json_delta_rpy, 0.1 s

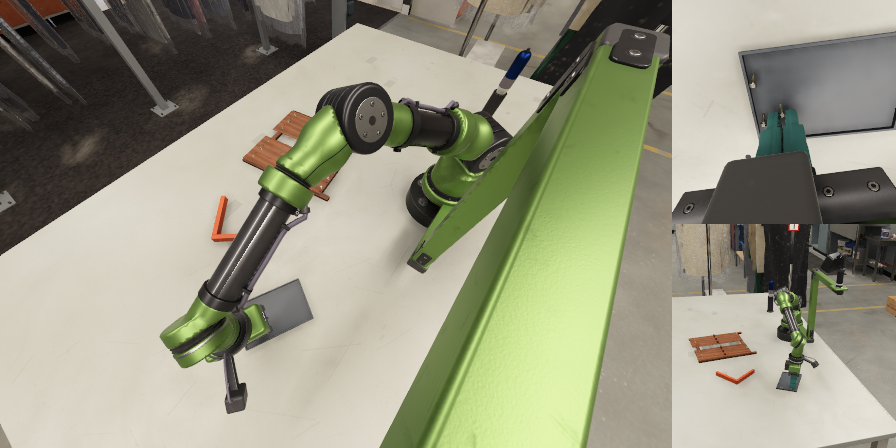R 165 526 18, 4 -3 -100, -42 -91 1, 6. Camera 19 448 528, 28 -38 -88, -80 -59 0

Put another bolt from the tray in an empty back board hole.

{"arm": {"position": {"x": 1.1, "y": -6.7, "z": 5.3}, "grip": 0.00}}
